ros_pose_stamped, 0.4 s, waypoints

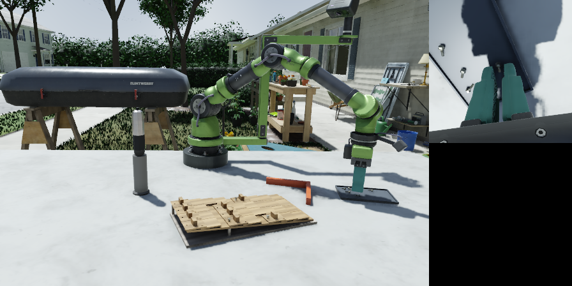R 331 428 34, 0 0 -100, 89 -46 0, 11. Camera 1157 4 359, -97 2 -24, 2 100 1
pose: {position: {x: 0.3309, y: 0.4281, z: 0.0337}, orientation: {x: 0.853, y: 0.522, z: 0.000, w: 0.000}}
gripper: {position: 0.0111}

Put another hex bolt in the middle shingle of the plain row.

pose: {position: {x: 0.3322, y: 0.4336, z: 0.0172}, orientation: {x: 0.854, y: 0.521, z: 0.000, w: 0.000}}
